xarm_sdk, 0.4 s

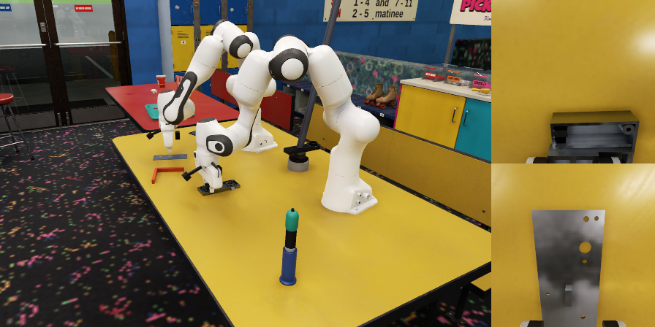R 491 -412 51, 0 0 -100, -35 -94 0, 44. L 477 45 29, -1 -1 -100, -3 -100 1, 36. Camera 1016 1326 711, -45 -81 -39, -88 48 1
right.set_servo_cartesian([491.4, -412.4, 50.9, 179.9, 0.0, -20.2])
right.set_gripper_position(466)
left.set_servo_cartesian([477.1, 44.6, 29.3, 179.5, 0.7, -1.6])
left.set_gripper_position(385)

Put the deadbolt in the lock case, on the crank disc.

right.set_servo_cartesian([491.5, -412.4, 50.9, 179.9, 0.0, -20.2])
left.set_servo_cartesian([477.2, 44.6, 27.6, 179.6, 0.7, -1.6])
left.set_gripper_position(280)
